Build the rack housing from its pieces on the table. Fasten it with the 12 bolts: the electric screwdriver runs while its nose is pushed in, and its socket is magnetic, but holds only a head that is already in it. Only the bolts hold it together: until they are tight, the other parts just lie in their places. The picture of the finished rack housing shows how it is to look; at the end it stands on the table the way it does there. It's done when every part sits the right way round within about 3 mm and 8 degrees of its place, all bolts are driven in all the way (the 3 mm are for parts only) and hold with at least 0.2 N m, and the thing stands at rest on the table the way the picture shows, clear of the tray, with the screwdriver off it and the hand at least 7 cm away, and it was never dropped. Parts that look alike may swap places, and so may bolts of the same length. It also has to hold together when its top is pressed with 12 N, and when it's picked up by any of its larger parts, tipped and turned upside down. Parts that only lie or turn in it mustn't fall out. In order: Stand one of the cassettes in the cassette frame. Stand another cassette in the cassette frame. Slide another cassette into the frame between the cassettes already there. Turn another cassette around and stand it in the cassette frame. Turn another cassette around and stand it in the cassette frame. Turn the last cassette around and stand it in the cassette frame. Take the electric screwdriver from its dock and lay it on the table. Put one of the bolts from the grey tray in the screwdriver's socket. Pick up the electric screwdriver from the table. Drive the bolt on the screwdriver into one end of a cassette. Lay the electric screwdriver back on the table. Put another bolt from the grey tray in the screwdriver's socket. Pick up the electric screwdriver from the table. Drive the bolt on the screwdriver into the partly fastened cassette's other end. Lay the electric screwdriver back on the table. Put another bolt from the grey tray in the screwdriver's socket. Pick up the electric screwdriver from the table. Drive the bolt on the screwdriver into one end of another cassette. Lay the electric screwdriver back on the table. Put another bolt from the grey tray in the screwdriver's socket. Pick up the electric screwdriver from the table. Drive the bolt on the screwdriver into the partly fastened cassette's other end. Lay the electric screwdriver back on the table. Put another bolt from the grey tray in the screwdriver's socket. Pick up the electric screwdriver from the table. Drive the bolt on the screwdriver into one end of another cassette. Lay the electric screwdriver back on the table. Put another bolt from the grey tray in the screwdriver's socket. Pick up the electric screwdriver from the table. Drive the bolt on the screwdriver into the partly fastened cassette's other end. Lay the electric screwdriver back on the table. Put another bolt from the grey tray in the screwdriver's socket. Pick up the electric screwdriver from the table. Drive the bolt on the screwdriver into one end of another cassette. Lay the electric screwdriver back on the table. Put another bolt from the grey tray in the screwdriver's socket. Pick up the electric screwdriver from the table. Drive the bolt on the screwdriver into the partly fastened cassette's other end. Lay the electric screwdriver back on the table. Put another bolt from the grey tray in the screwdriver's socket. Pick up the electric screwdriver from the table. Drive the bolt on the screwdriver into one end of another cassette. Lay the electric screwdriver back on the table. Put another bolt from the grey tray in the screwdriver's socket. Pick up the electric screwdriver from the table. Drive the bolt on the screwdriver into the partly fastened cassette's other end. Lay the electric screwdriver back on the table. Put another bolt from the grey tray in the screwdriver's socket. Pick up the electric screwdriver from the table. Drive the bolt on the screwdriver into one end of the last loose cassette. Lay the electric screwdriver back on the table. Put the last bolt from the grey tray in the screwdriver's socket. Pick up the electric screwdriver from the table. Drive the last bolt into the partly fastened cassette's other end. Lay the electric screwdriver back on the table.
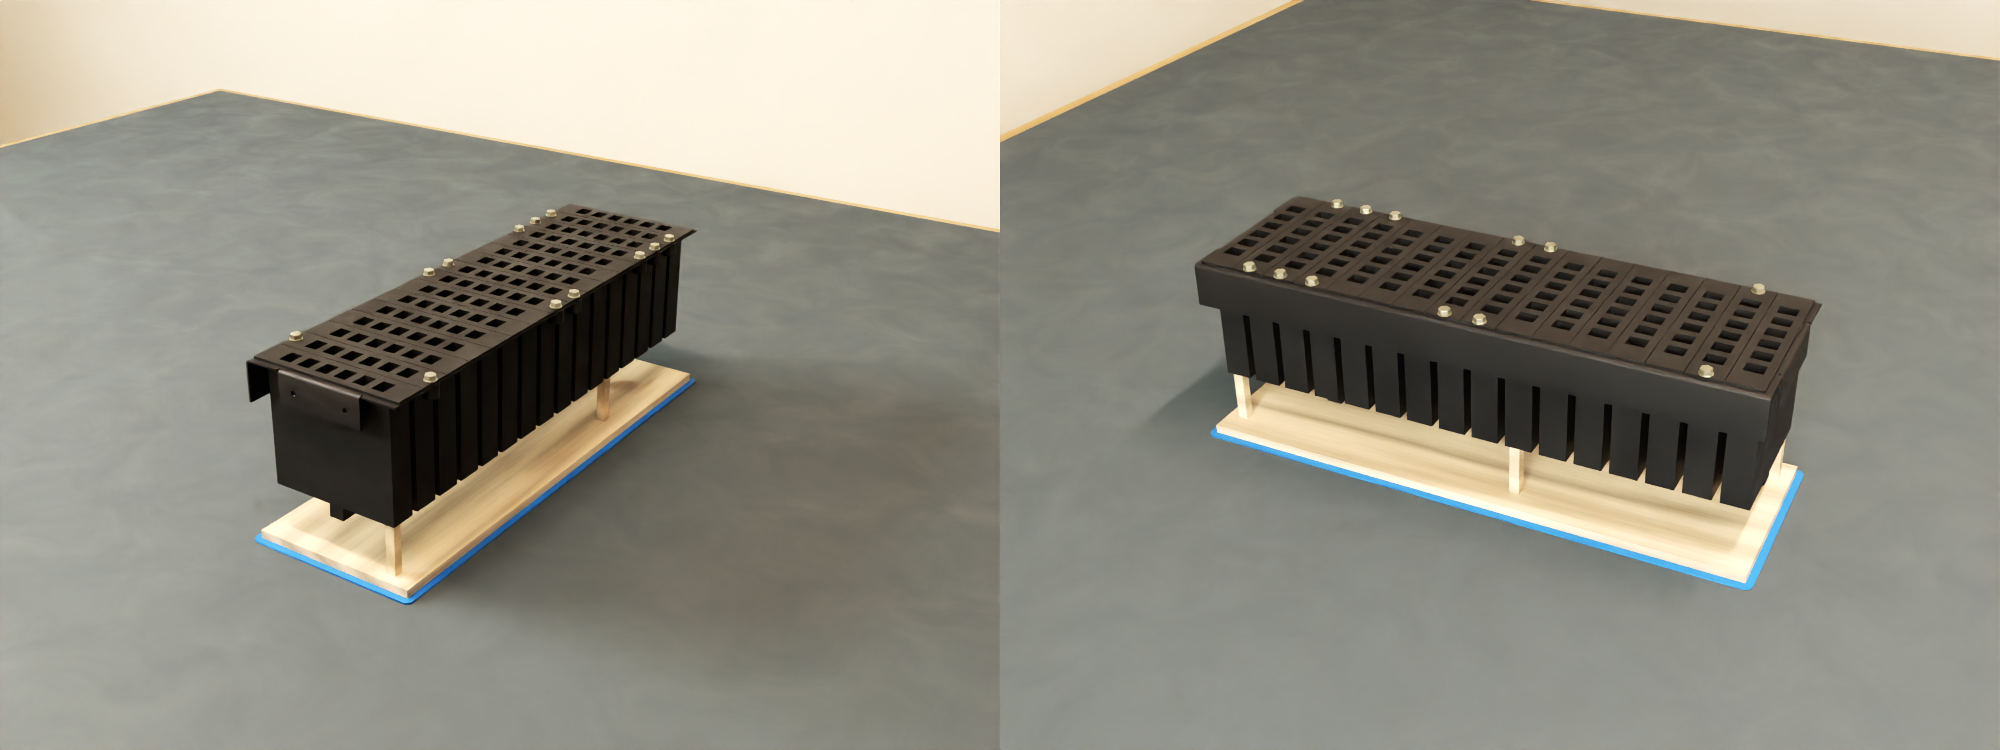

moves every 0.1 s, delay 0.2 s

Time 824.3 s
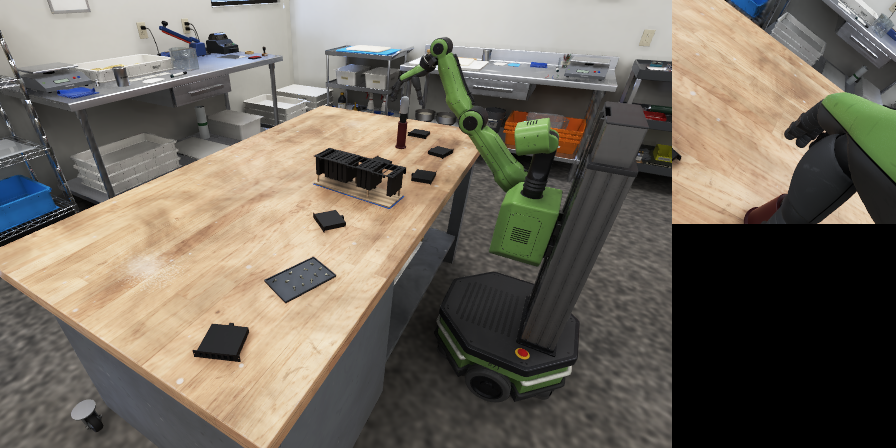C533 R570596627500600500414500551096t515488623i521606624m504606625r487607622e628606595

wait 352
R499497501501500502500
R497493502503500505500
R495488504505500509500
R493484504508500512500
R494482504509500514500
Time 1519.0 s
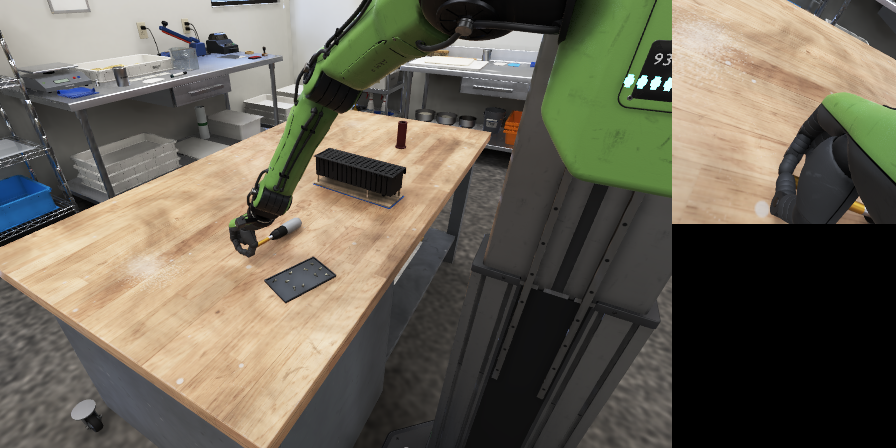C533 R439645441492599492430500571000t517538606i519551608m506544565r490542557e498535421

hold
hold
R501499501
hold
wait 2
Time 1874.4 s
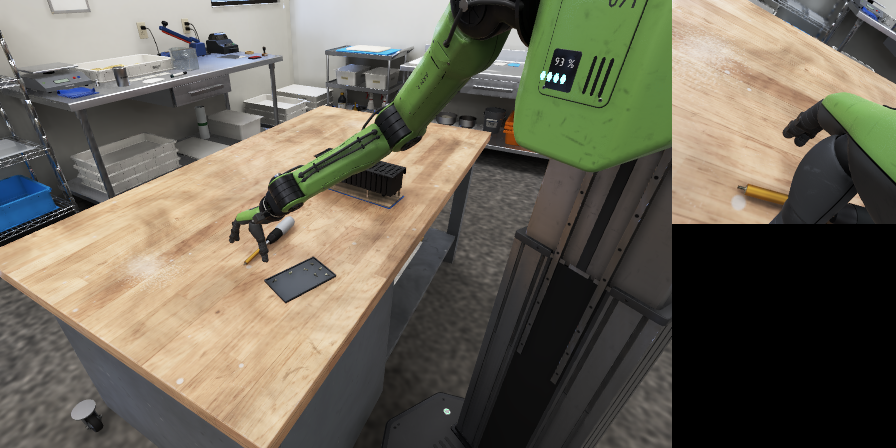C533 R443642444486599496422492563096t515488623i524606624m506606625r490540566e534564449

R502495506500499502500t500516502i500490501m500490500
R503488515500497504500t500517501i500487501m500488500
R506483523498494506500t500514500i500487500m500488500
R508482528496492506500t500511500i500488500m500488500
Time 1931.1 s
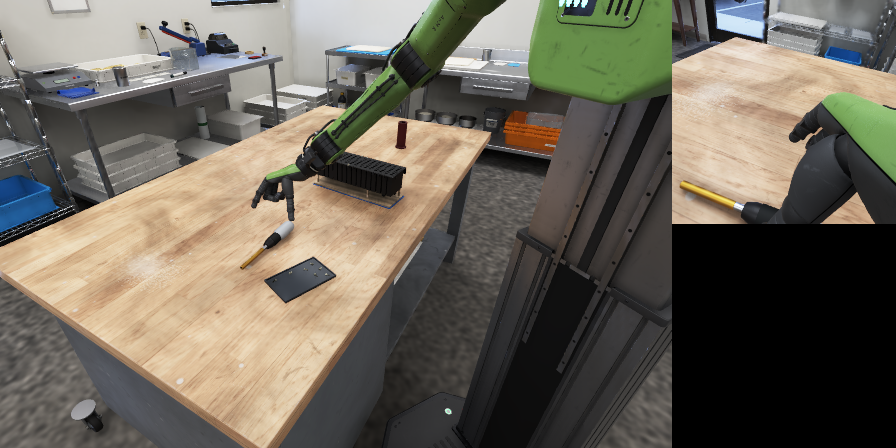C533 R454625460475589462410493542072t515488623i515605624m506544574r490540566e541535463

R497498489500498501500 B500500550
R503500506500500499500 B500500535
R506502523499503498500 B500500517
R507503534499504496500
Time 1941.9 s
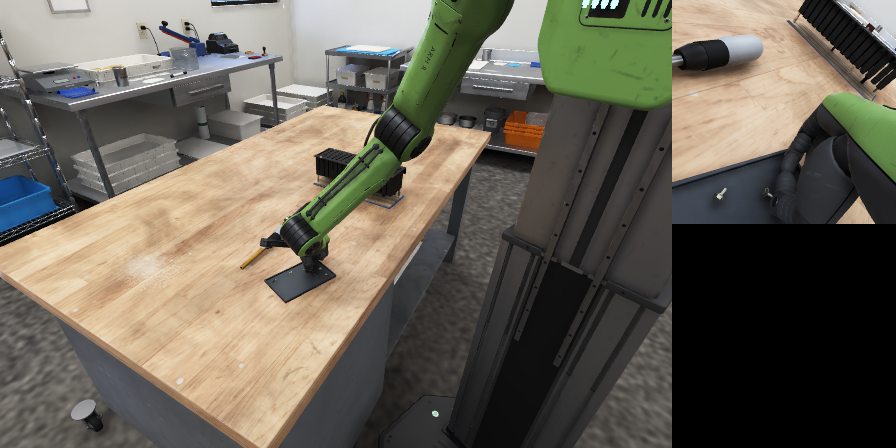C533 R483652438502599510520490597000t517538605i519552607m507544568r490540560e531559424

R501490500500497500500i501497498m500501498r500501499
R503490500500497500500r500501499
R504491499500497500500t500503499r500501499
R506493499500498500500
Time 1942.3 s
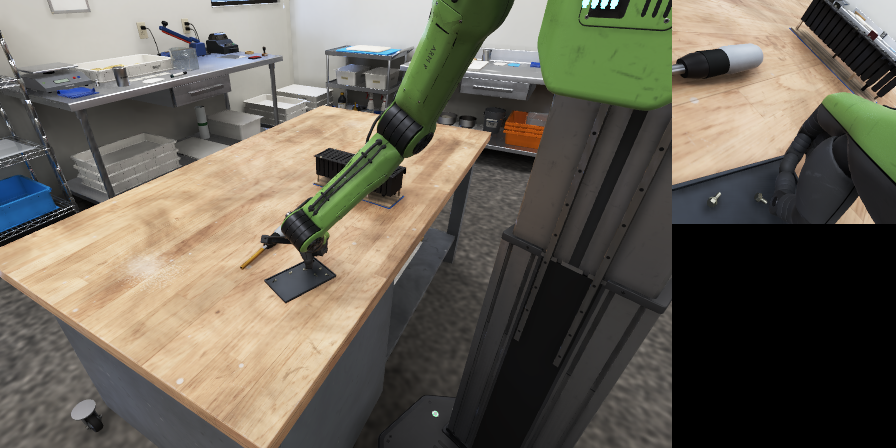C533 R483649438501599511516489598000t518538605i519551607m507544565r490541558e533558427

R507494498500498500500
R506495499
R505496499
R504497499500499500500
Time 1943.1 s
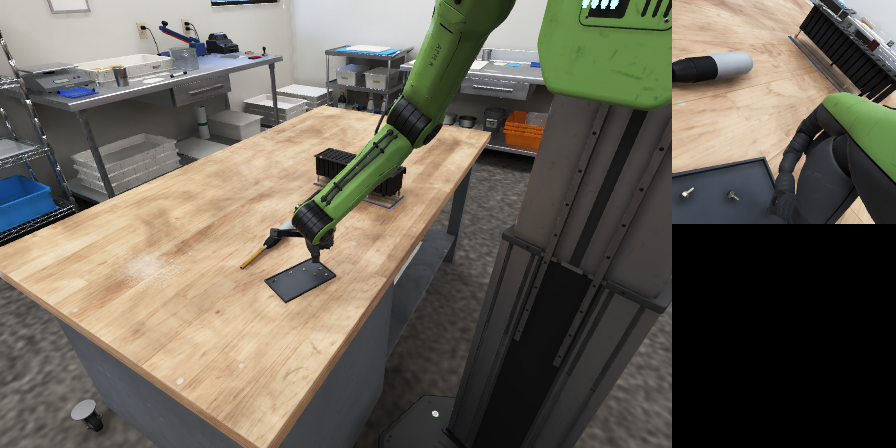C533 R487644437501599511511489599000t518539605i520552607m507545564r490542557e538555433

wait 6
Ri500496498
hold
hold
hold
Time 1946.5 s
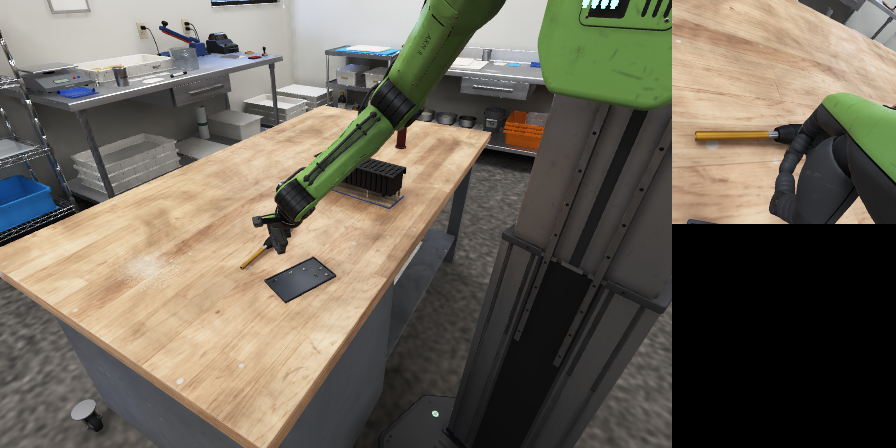C533 R460640439494600499457498590000t518538606i519551607m507545564r490542557e530549440

R473493499499482503500
R475494498500482503500
R479495499500484502500t500502499
R483495500500487502500
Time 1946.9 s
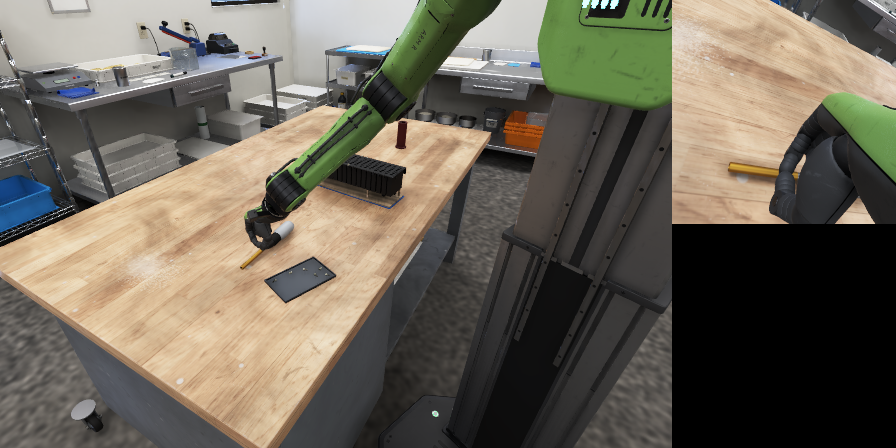C533 R449637439492600496434498575000t518538606i519551607m507545564r490542557e526546442

R487496500500490502500
R491498499500494501500
R496499499500497500500
R499499499500499500500
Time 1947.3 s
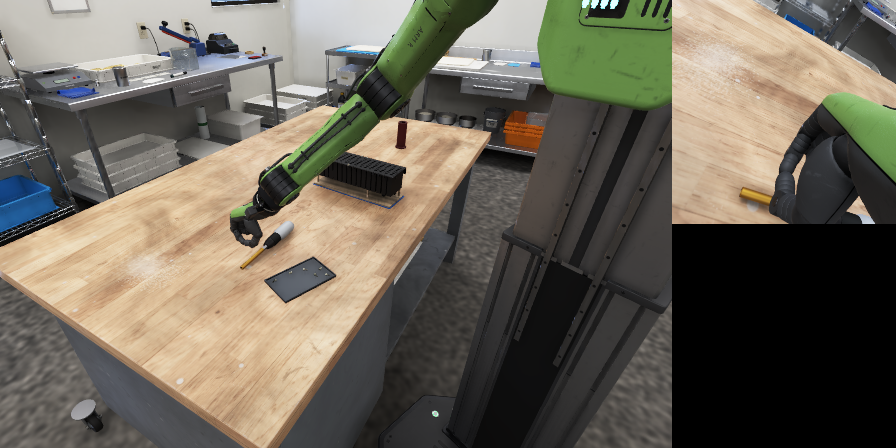C533 R442636439490599495422495562000t518538606i519551607m507545564r490542557e524544442

R500499500
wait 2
R500503500
R500510500e500510500
R500517500e500518502
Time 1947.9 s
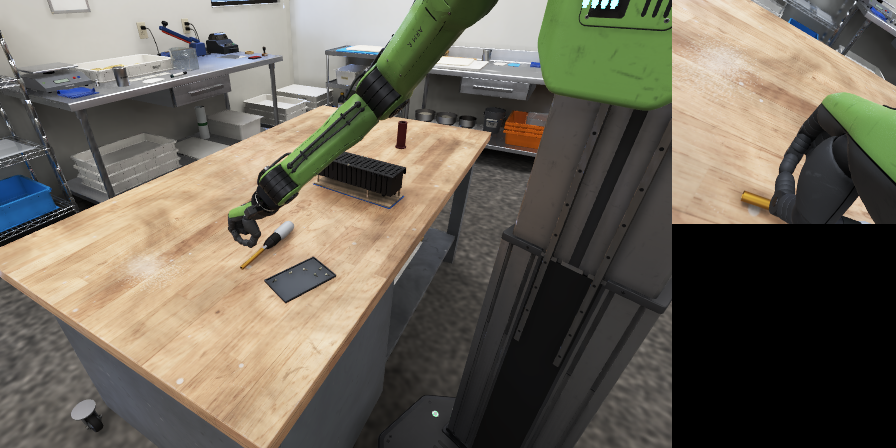C533 R441635438490599495421495561000t518538606i519551607m507545564r490542557e523544442

R501521500e500522502
R500520500e500520501
R500514500
Ri501496497e500506501
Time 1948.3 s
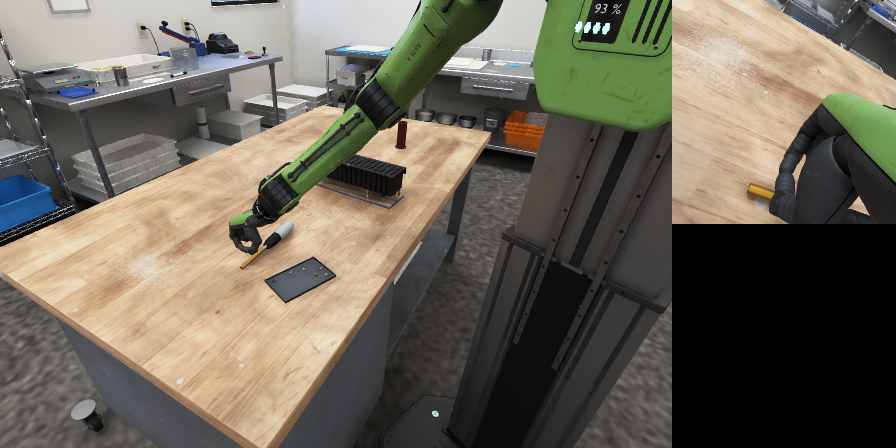C533 R441642438490599495421495561000t518538606i519551607m507545564r490542557e523551442

Re500501502
Re500502503
Re500502503
Re500502503
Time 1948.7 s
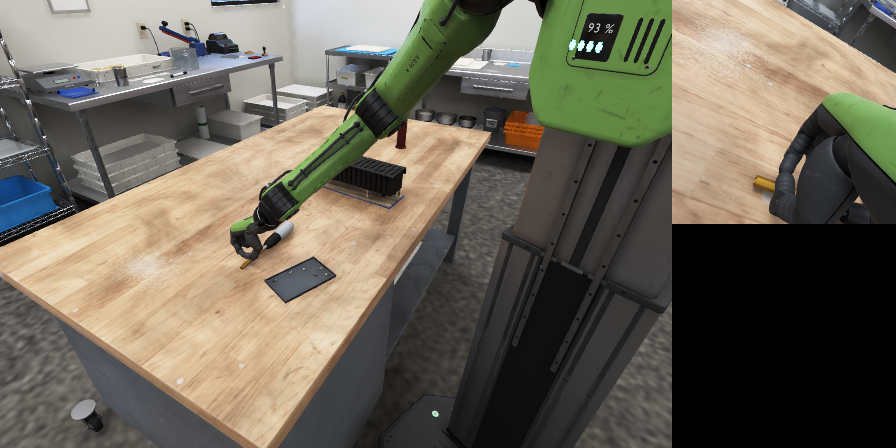C533 R441645438490599495421495561000t518538606i519551607m507545564r490542557e523554442

hold
hold
hold
hold
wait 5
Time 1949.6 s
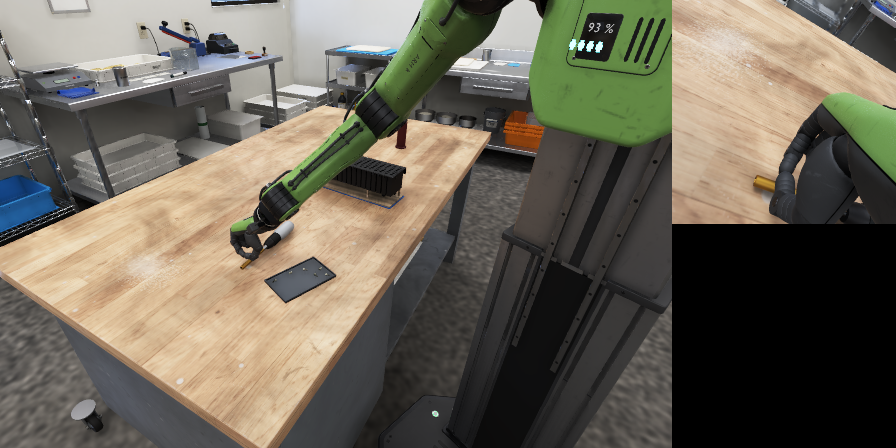C533 R441646438490599495421495561000t518538606i519551607m507545564r490542557e523554441

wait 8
R499500498
R498500496499499500500
R496501494498499501500
R495501492497499502500
R495502491497499502500
R495503491498499501500
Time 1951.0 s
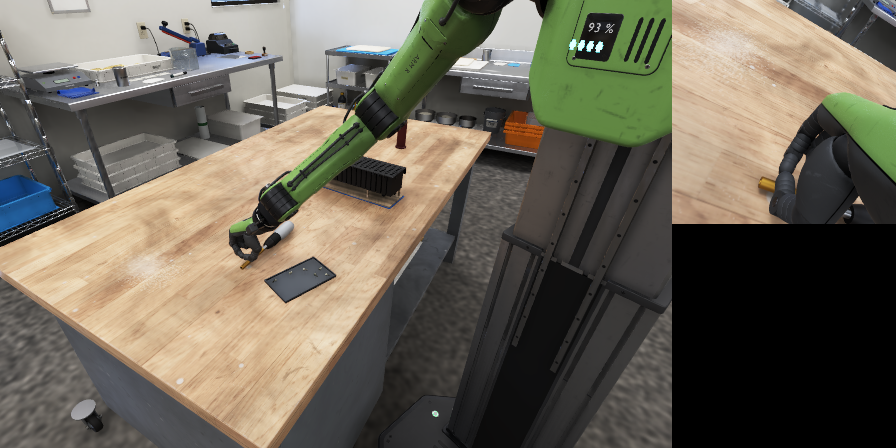C533 R440646437489599493420496560000t518538606i519551607m507545564r490542557e523555441

R495505491498500500500
R495507491
R496508494
R497508497500500499500
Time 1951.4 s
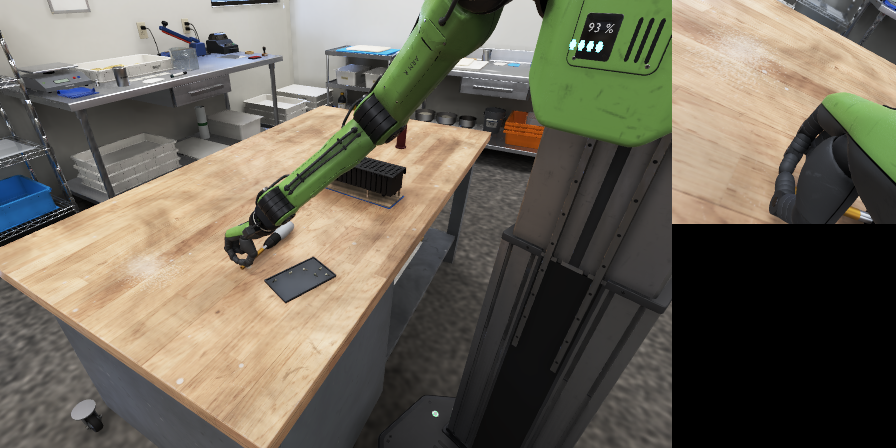C533 R438647433488599489420497560000t518538606i519551607m507545564r490542557e522557438

R499507499
R501505501
R502502503
R501501503
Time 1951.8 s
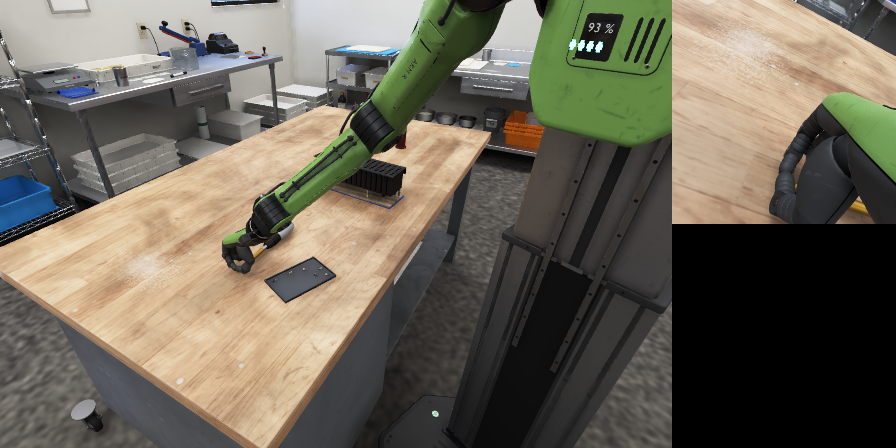C533 R437651431489599489420498560000t518538606i519551607m507545564r490542557e520559433

hold
R500500502
hold
R501500502
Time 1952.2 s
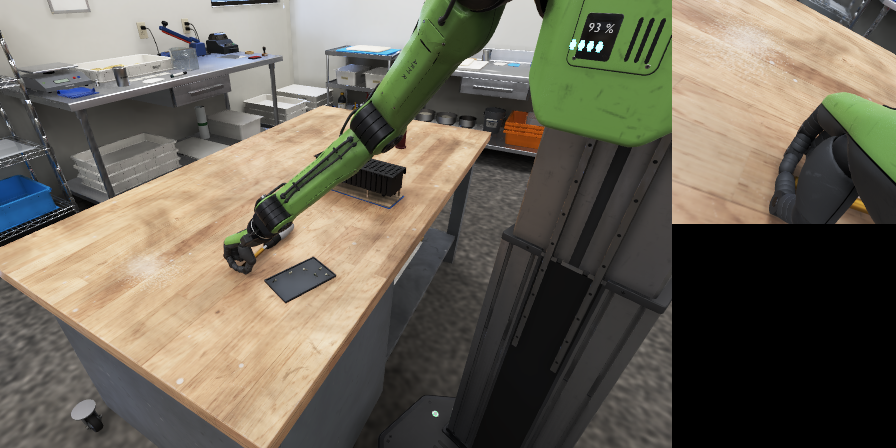C533 R437652432489599489420498560000t518538606i519551607m507545564r490542557e520559433

hold
R500500502501500499500
hold
hold
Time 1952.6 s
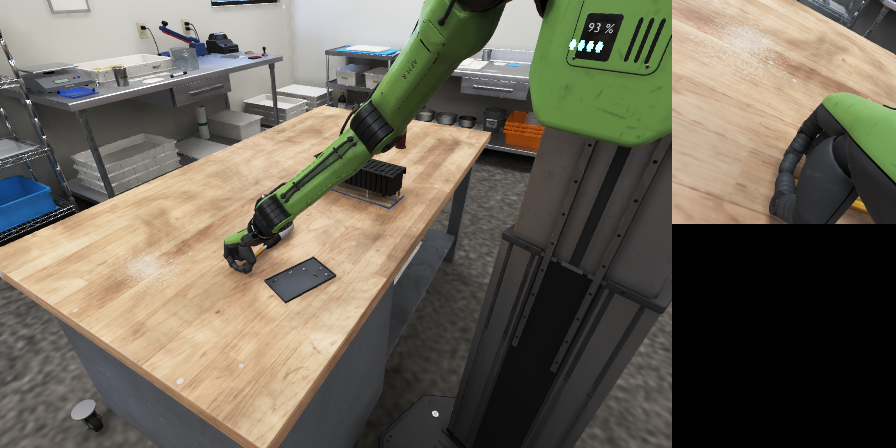C533 R437652433489599489420498560000t518538606i519551607m507545564r490542557e520559433

R501499501501500500500
R501499501501500499500
R502499501502500499500
R503499499502500498500
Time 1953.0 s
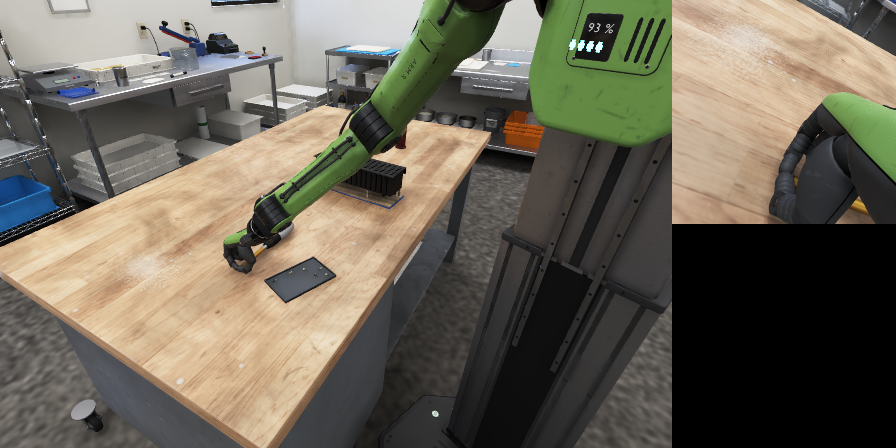C533 R437652433490599490420498560000t518538606i519551607m507545564r490542557e520559433

R503500499
R502500499
R502501499
R503501500501500499500
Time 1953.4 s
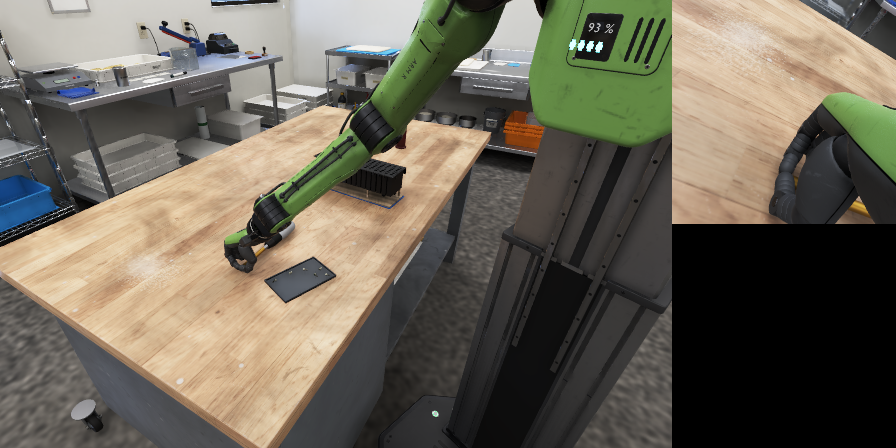C533 R438651433492599493420498560000t518538606i519551607m507545564r490542557e520559433

hold
R502500500501500499500
R503500500
R503500500501500499500
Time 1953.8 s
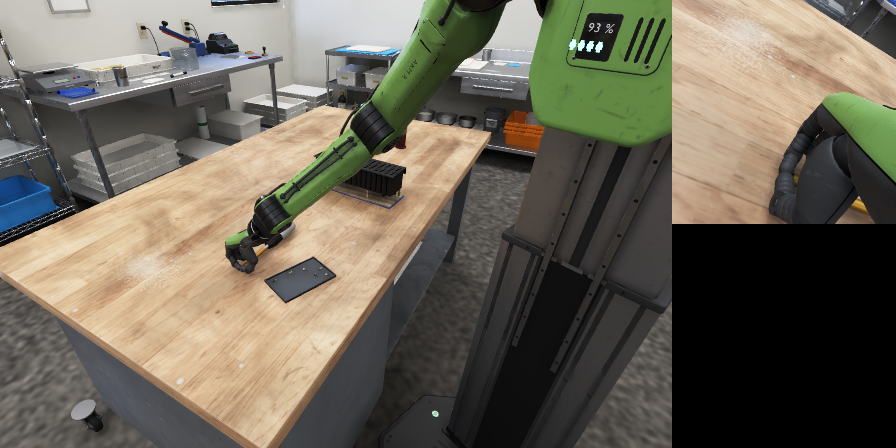C533 R439652433493600494420498560000t518538606i519551607m507545564r490542557e520559433

R502501500502500498500
hold
R501500500501500499500
R500500501502500499500t500502500
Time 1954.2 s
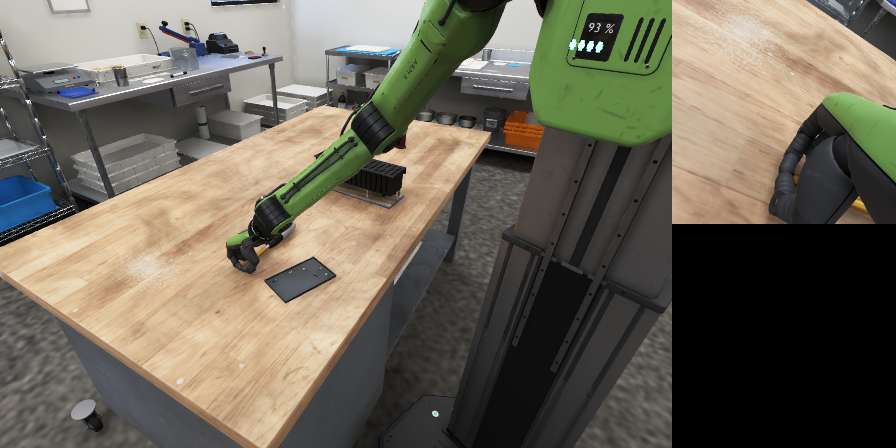C533 R440652433495600495420499560000t518538606i519551607m507545564r490542557e520559433

R499500501
R499499501
R499499501
R498499501499500501500
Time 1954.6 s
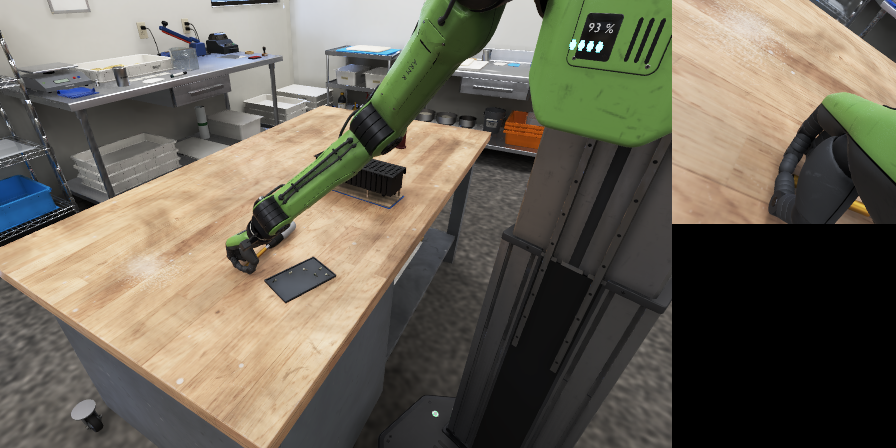C533 R440652434497600498420499560000t518538606i519551607m507545564r490542557e520560432

R498499502
R499499502499500502500
R499499502498500502500
R499500502498500502500
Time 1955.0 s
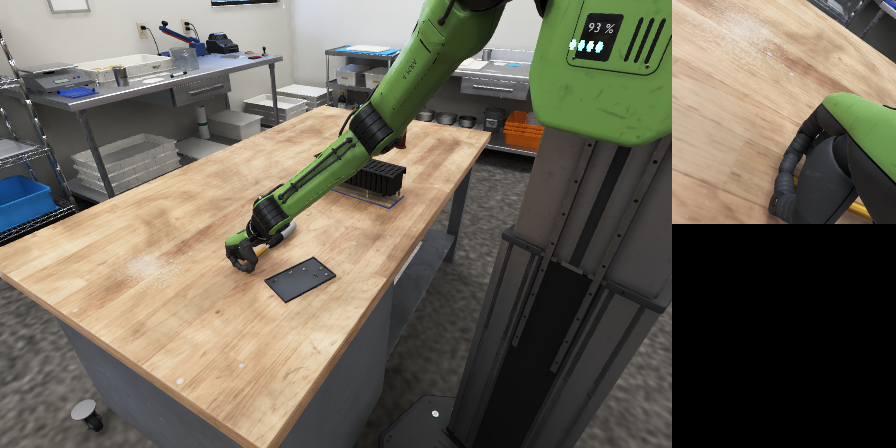C533 R439652434495600497420498560000t518538606i519551607m507545564r490542557e520559432

R499500502
R499500502
hold
R499499501501500500500
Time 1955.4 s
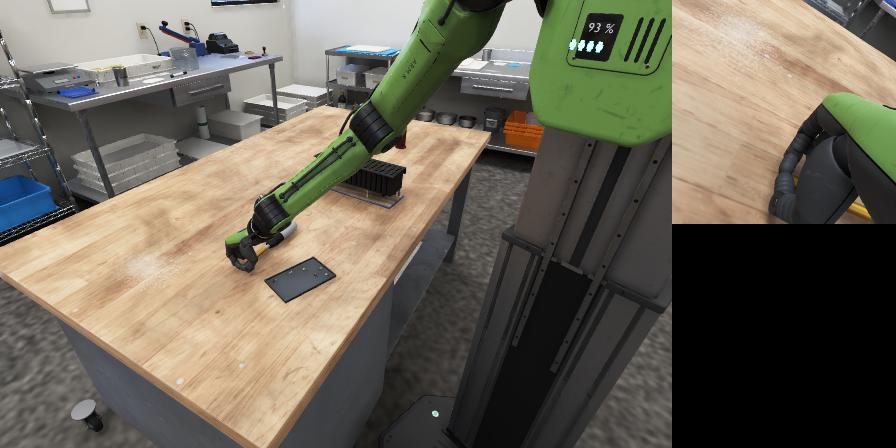C533 R439652435493600495420498560000t518538606i519551607m507545564r490542557e520559433

R500499501502500499500
R501500500502500498500
R502500499
R502500500
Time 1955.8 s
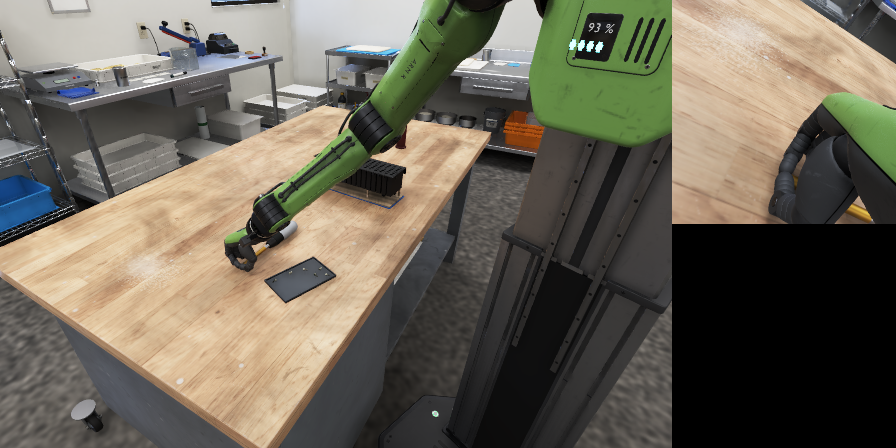C533 R438652435494600496420497560000t518538606i519551607m507545564r490542557e519559433

R501500499
R500500498499500501500
R499500496
R497500495
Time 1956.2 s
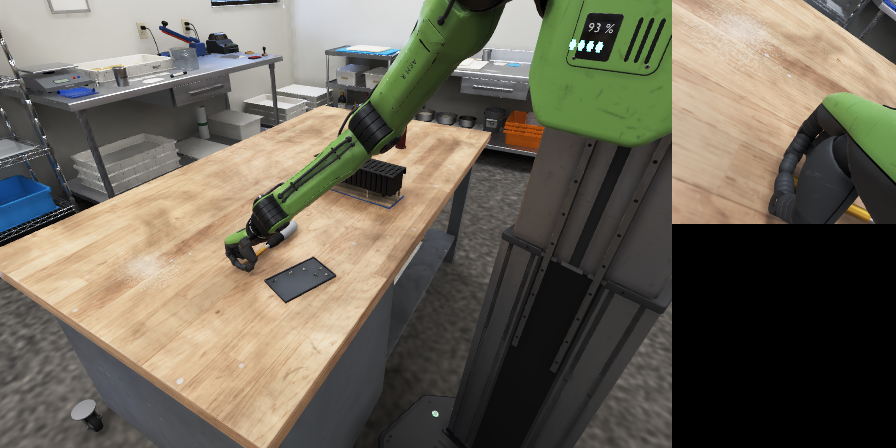C533 R439652435495600497420498560000t518538606i519551607m507545564r490542557e519559433

R497500495
R498499497500500500500
Rt500503498i500498499
hold
